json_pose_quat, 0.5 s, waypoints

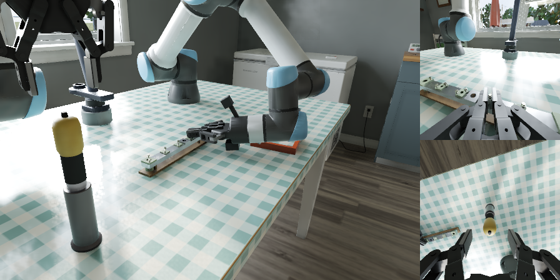R 508 -392 276, -1 0 -100, -26 -97 0, 63. L 412 23 49, -92 -37 -16, -37 93 0, 6. Camera 843 -585 342, -49 78 -39, 84 54 3
{"right": {"position": [0.508, -0.392, 0.276], "rotation": [0.001, -0.991, 0.132, 0.003], "gripper": 0.063}, "left": {"position": [0.412, 0.023, 0.049], "rotation": [0.634, 0.144, -0.750, 0.123], "gripper": 0.006}}

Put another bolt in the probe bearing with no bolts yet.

{"right": {"rotation": [0.007, -0.991, 0.136, 0.009]}, "left": {"position": [0.413, 0.024, 0.049], "gripper": 0.005}}
